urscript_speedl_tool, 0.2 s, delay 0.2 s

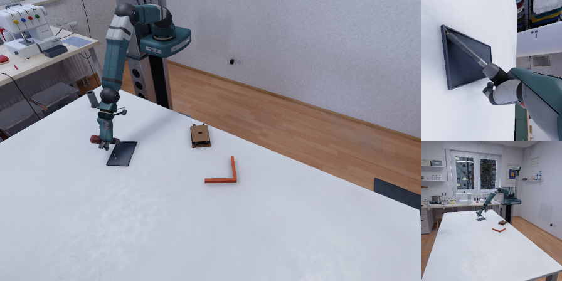R -480 750 687, -53 83 -17, 38 6 -92, 0, tips 35 65 102, 20 40 65, 5 40 64. Base. Camera 780, 1 71 70, 100 -2 0

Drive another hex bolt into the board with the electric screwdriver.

speedl(in_tool([0.005, -0.033, 0.003, -0.13, 0.01, 0.26]), a=5)
rq_move(255)
set_thumb([0.000, 0.000, 0.000])
set_index([0.000, 0.000, 0.000])
set_middle([0.000, 0.000, 0.000])
set_base([0.000, 0.000, 0.00])
